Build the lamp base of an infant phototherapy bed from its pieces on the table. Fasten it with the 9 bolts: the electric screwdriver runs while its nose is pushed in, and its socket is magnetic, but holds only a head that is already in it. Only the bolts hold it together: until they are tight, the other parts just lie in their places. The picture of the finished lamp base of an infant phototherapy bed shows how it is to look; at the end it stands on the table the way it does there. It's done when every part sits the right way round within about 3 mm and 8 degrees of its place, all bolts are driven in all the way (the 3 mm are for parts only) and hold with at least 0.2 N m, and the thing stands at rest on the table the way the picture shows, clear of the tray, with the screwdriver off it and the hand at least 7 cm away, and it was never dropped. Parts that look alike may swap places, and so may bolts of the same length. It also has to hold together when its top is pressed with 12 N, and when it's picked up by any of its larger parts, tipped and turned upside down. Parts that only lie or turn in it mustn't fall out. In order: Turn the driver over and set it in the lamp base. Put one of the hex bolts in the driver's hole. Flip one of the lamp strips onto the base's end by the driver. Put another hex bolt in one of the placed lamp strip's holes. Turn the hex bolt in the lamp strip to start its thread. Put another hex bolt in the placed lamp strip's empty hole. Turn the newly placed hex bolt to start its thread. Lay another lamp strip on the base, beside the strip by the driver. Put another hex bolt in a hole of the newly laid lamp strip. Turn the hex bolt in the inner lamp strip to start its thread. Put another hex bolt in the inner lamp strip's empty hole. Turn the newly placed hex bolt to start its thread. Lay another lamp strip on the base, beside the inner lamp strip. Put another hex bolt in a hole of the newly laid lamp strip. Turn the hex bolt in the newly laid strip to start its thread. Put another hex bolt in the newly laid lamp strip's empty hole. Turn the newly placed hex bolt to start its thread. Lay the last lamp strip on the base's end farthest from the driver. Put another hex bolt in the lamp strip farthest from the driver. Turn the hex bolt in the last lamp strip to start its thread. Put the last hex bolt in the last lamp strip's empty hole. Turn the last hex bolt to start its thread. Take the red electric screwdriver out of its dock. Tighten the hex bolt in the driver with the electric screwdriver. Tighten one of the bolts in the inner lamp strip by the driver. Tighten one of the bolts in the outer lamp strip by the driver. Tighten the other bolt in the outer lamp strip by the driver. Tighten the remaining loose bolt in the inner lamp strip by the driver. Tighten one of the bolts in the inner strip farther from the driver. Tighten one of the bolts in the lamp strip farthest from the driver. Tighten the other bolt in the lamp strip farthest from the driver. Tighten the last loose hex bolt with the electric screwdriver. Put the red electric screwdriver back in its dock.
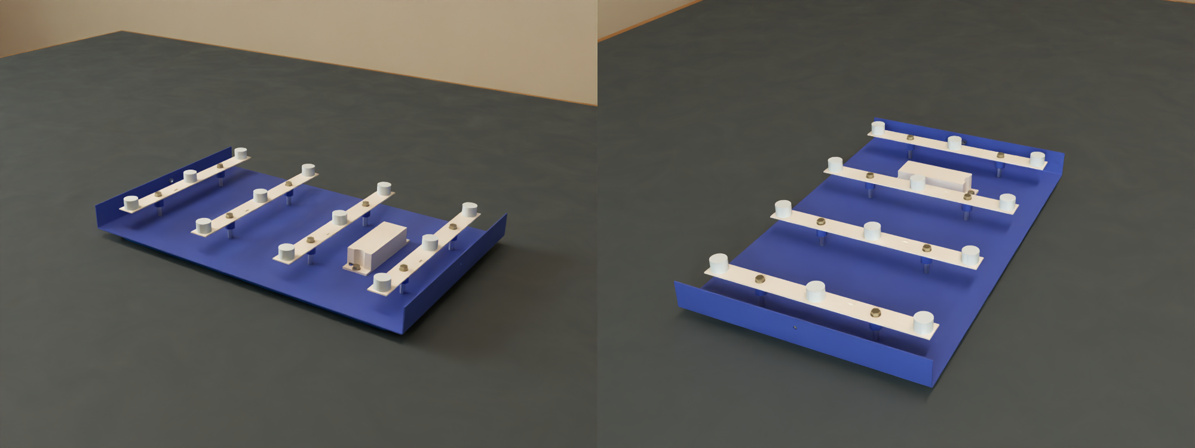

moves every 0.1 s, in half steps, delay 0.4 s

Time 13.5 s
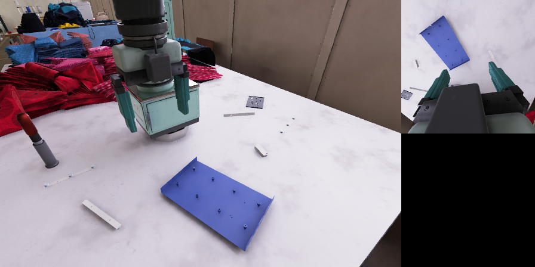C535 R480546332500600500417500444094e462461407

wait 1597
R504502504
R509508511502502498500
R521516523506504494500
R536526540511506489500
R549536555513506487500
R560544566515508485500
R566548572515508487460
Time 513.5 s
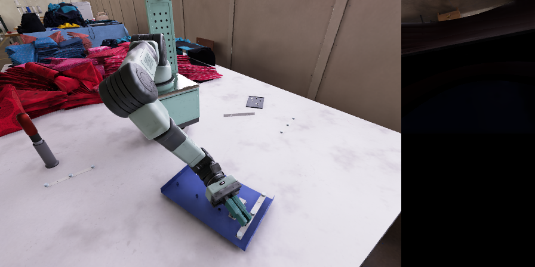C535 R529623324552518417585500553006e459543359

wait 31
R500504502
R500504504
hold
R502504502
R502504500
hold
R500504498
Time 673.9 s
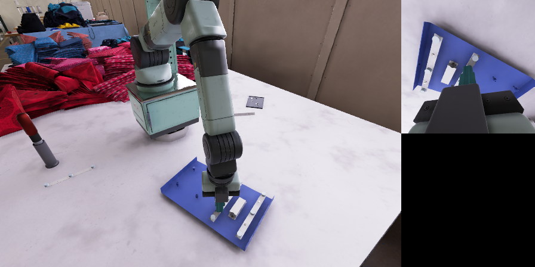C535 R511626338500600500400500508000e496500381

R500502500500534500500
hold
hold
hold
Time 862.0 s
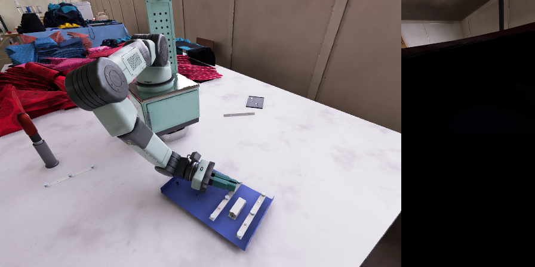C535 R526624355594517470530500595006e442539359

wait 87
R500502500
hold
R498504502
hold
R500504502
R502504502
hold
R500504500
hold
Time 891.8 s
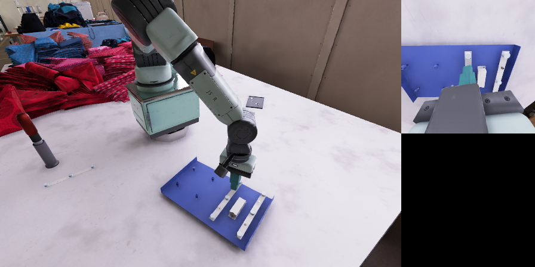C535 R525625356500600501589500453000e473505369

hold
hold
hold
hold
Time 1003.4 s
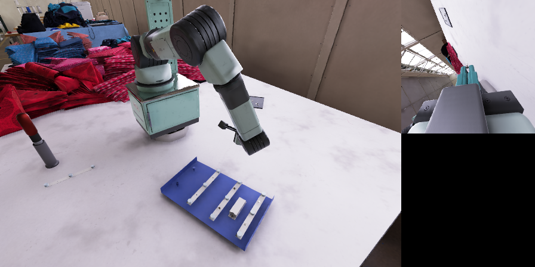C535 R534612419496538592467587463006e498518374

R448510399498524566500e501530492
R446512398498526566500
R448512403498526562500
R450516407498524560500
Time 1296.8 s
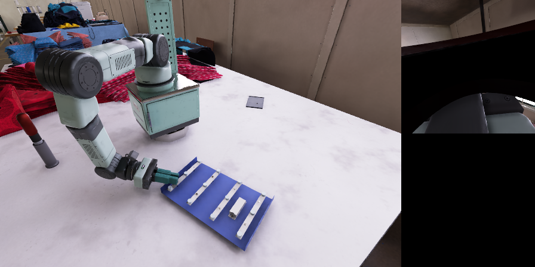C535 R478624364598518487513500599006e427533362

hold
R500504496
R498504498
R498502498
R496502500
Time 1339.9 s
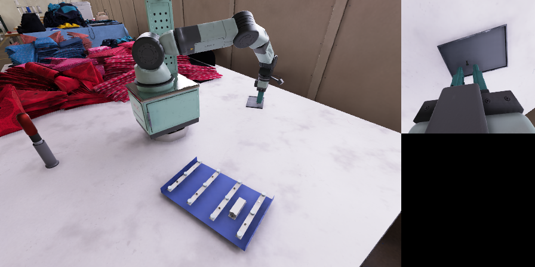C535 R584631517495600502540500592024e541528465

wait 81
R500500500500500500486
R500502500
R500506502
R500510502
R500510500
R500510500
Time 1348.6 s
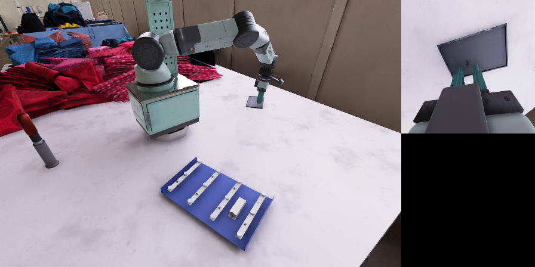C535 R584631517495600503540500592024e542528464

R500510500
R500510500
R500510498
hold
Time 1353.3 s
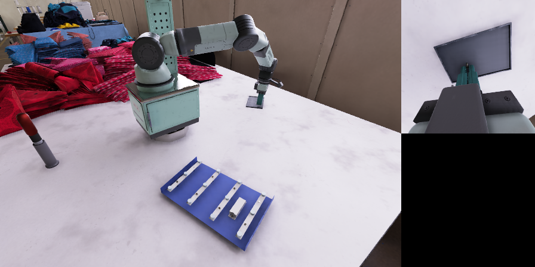C535 R584635517495600503540500592007e542531465

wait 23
R500498500
R500494500
R500484500
R500470498500498500500
R499460488498492498500
R494458472498484494500
R489460447497472488500
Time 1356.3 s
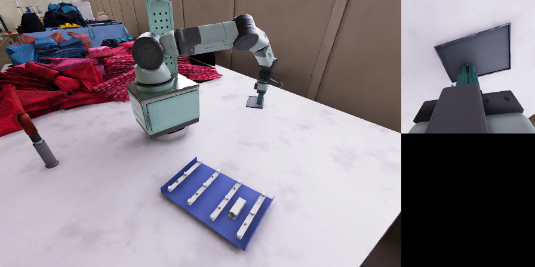C535 R584634517495600503540500592006e542531465

R483466423495458484500
R478474406491448483500
R474482402489444483500
R470484402489442485500
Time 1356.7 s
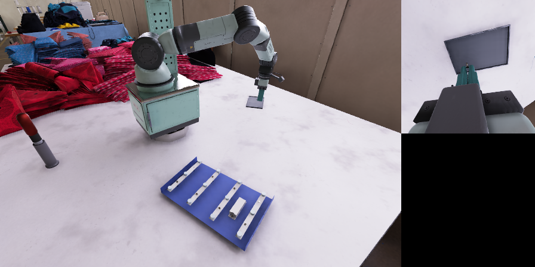C535 R584626513498600502533499594006e541524462

R466484402487442487500
R464482400487442487500
R462484397487442489500
R458486399489442491500
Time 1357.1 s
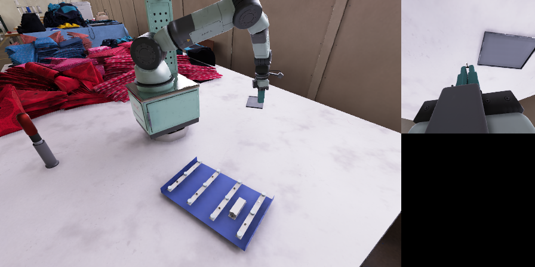C535 R579621494511599497497504600006e538509450

R456488403491442491500
R452490409497442492500
R448492409504440494500
R443494412510440495500
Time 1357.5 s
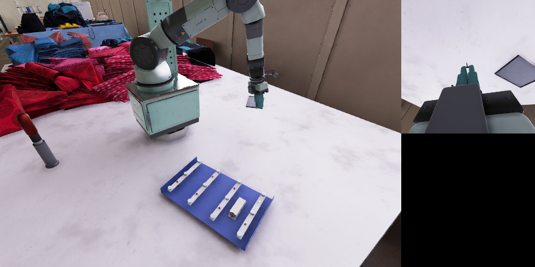C535 R571618471522597495453515587006e529493437

R443494414512440493500
R441494416515442489500
R441496418517444489500
R439498420517446489500
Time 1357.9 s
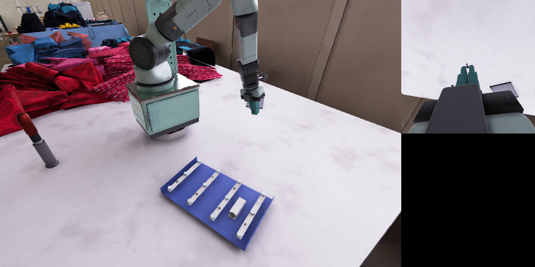C535 R562616455527596504426518564006e522487427

R437498422519448487500
R433500426521456489500
R431500424525464492500
R433500426526474498500
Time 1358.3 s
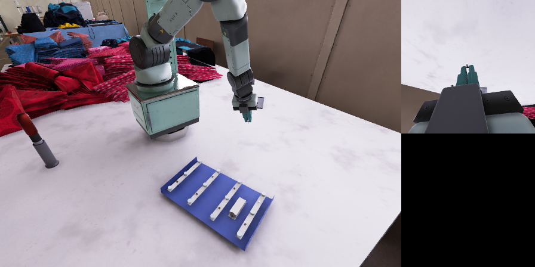C535 R550615438528593526407519532006e508487402

R429502423530482502500
R424502427534488506500
R422502433535492510500
R420502433535492512500
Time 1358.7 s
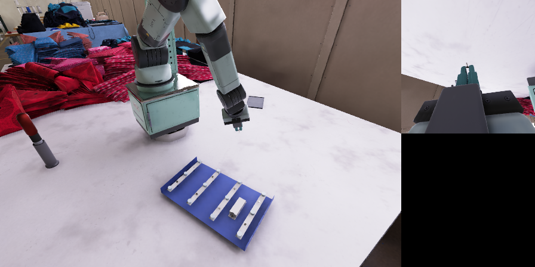C535 R536615422523585547403523506006e490491384

R418504435535492512500
R418506433535492514500
R418506433535492514500
R424506435533492514500
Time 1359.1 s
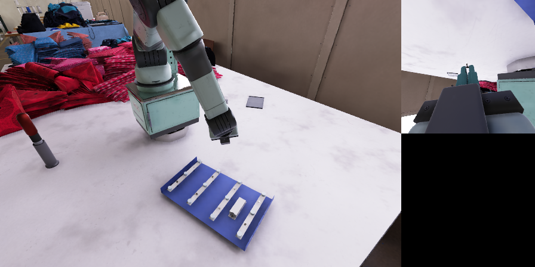C535 R520615407515572567402518503006e479497374

R424510441531492514500
R435516452525492512500
R452522463519494509500
R473524478512496507500
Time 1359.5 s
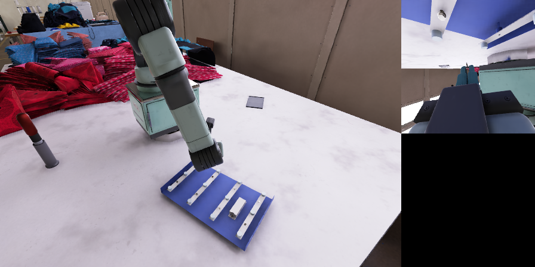C535 R503616393505555584400508501006e473509367

R491522491
R500516498502498500500
R502508500
hold
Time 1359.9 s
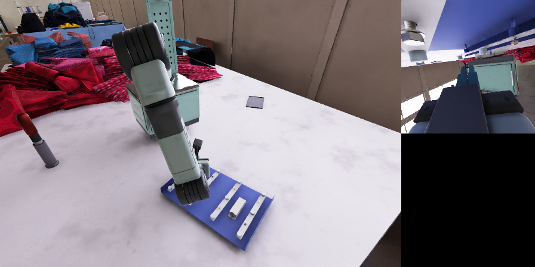C535 R492619383497540592400500497006e470523362

hold
hold
hold
hold
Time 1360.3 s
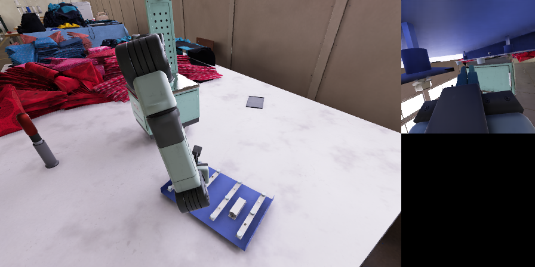C535 R491622383496539592400500496006e470528361

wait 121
R500502500
R500504500
R500504502
hold
hold
hold
hold
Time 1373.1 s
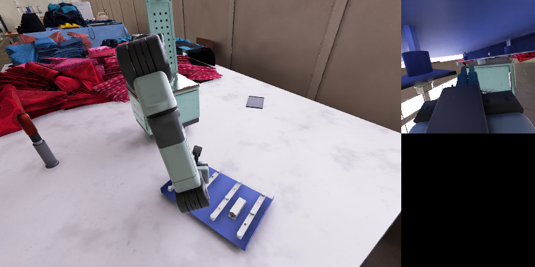C535 R491622383496539592400500496006e470528361

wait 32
R502502500
R500504500
R500506500
R500506500
R500504500
R500502500
R500502500
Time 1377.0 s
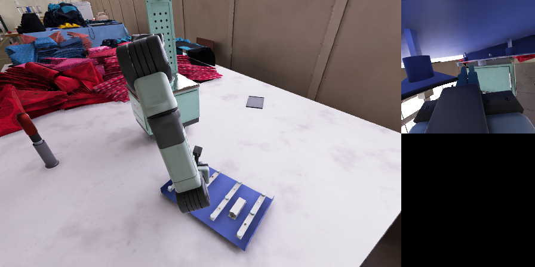C535 R491623383496539592400500496006e470529361

R500502500
R500504500
R500502500
hold
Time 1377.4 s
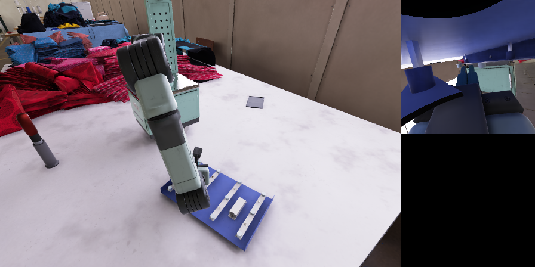C535 R491624383496539592400500496006e471530361

hold
hold
Re510498503
hold
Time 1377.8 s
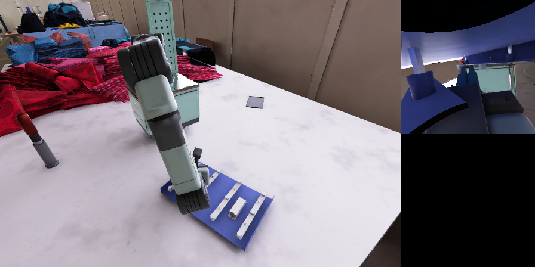C535 R491624383496539592400500496006e471530361

hold
hold
hold
hold
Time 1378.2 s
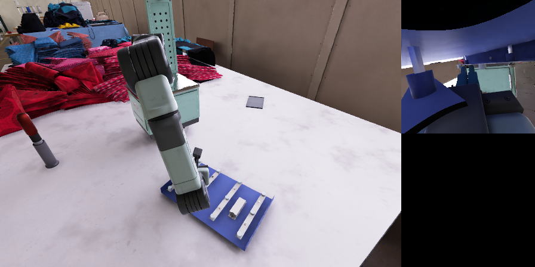C535 R491624383496539592400500496006e471530361

hold
hold
hold
hold
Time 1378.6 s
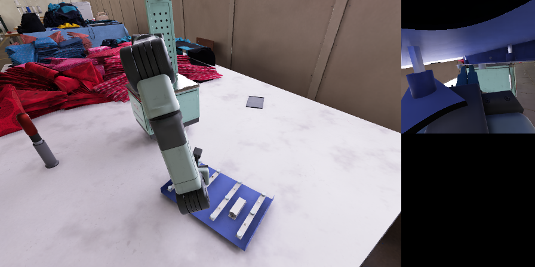C535 R491624383496539592400500496006e472530361

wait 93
R500502500
hold
R498504498
hold
R498504500
R498504502
hold
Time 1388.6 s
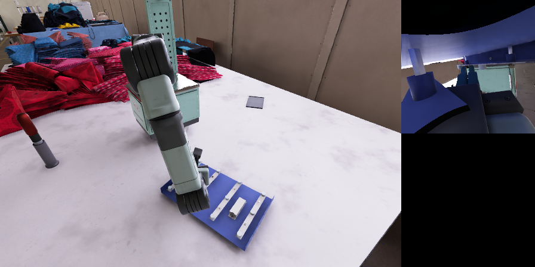C535 R491625383496539592400500496006e472530361

R500502502
R502502502
hold
hold
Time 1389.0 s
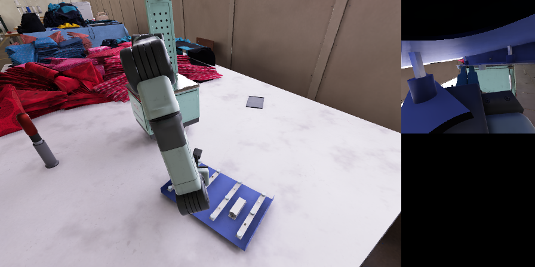C535 R491625383496538592400500496006e472530361

R504504500
R502502498
hold
R500502498
hold
R500502500
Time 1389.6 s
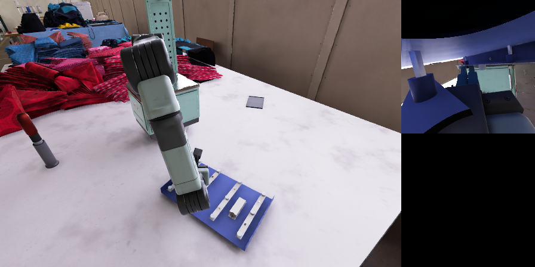C535 R491625383496538592400500496006e472530361

hold
R498504500498500500505
hold
R500502500
R500498500
R500496500
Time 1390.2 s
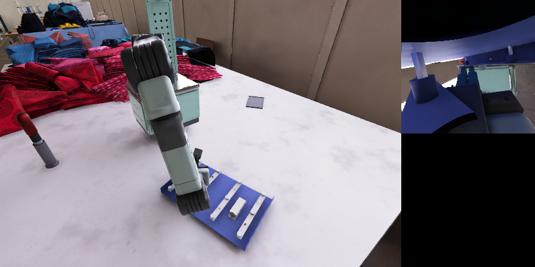C535 R491625383496538592400500496007e472530361

R500494500
R500490500
R500486500
R500482500
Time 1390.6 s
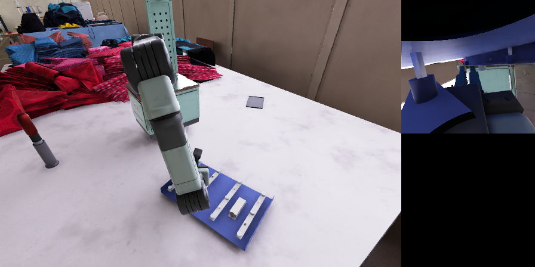C535 R491625383496539592400500496011e472530361

R500486500
R500492500
R500498500
hold
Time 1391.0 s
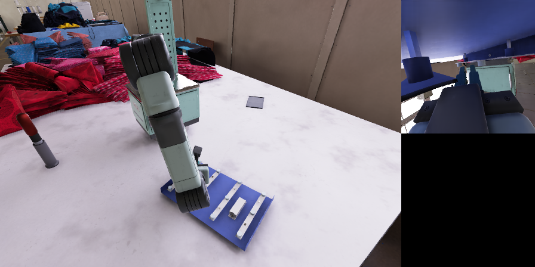C535 R491623383496539592400500496011e472528362

hold
Re532496508
hold
hold
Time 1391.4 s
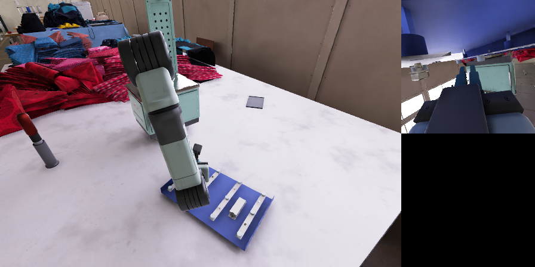C535 R491621383496539592400500496011e472527362

hold
hold
hold
hold
hold
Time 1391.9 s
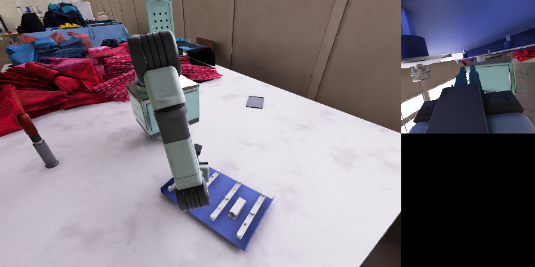C535 R491621383496539592400500496011e476526363

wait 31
R500498500498500500500
R500498500492500499500
R500498500480500499500
R502500500468500500503
R502500500454500499500
R500504500444500498500
R498504500440500498500
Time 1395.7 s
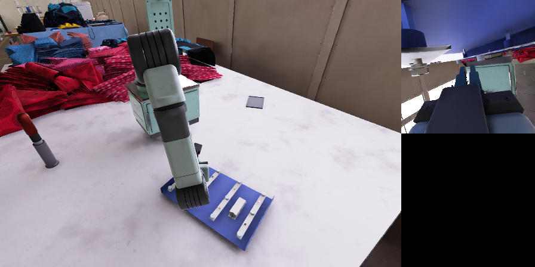C535 R491621383496541591400500496011e476525363

R500504498438500498500
R500504496438500498500
R500504494436500498500
R500502494436500498500
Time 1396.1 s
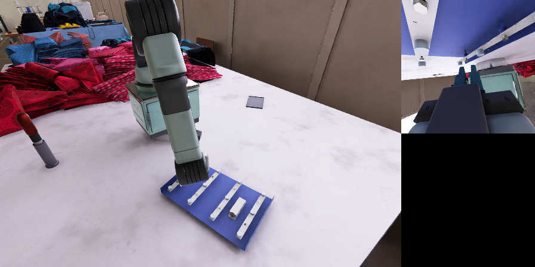C535 R491621383497566575400500496014e477508368

R501502492440500498500
R500504494450500499500
R500506494462500498500
R500508496478500499500
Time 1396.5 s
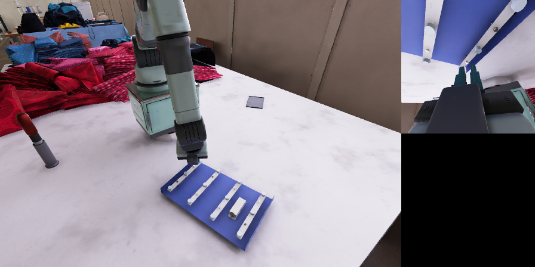C535 R491622383498594535400500496014e481487382

R500508498488500499500
hold
hold
hold
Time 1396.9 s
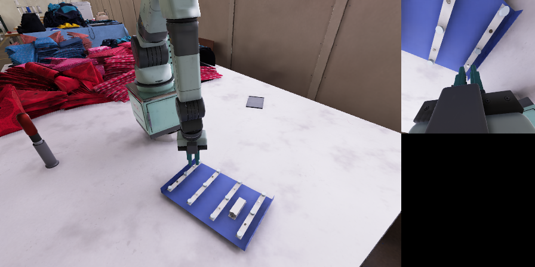C535 R491623382500600505400500496014e486483387

hold
hold
hold
hold
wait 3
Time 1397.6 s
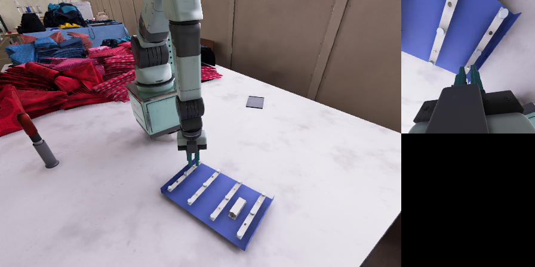C535 R491624382500600500400500496014e487484387

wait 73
R500500500500500500486
R500502502
R500506502
R500508502
R500506500
R500504500
R500504500
R500504500
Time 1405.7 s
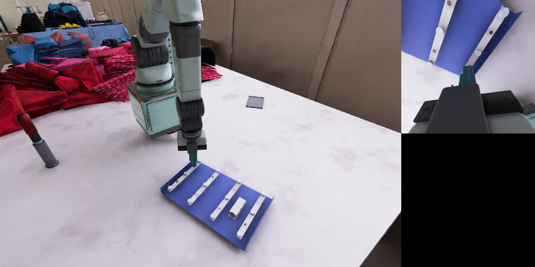C535 R491625382500600500400500496000e487484387

R500504500
R500504498
R500504498
hold
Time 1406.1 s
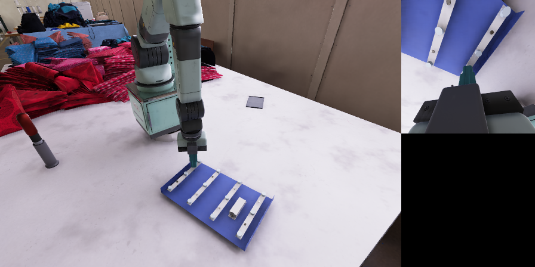C535 R491626382500600500400500496000e488486386

hold
hold
hold
hold
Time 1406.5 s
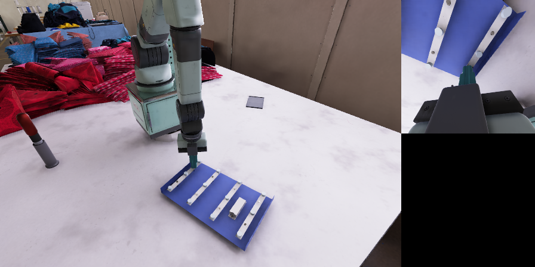C535 R491626382500600500400500496000e488486386

hold
hold
hold
hold
hold
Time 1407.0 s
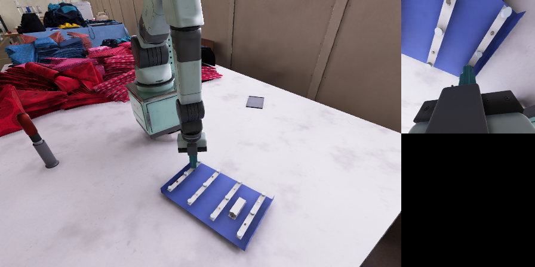C535 R491626382500600500400500496000e488486386

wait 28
R500502500
hold
R500504500
hold
R500502498
R500502498500492500500
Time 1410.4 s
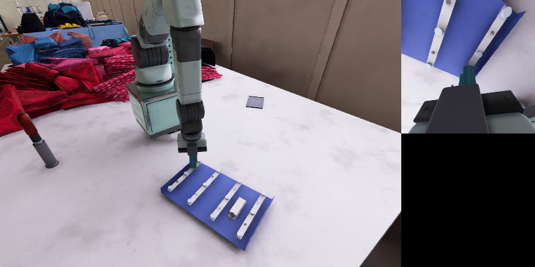C535 R491626382500600500400500496000e488486386

R500504498500456500500
R500504500500420500500
R500504500500402500500
R500502500500398500500
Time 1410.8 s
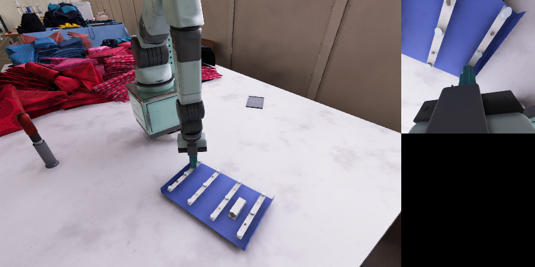C535 R491626382500600500400500496000e488486386

R500502500500398500500
R500504500500396500500
R500504500500398500500
R500504502500400500500
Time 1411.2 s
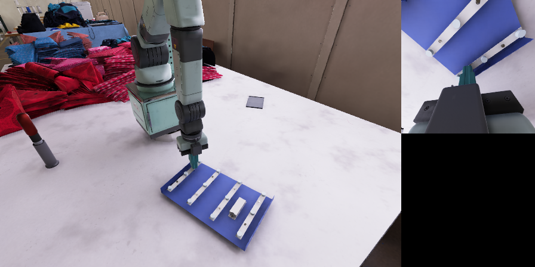C535 R491627381500600500412500453000e488486386

R500502502500398500500
R500502502500396500500
R500504500500398500500
R500504500500398500500
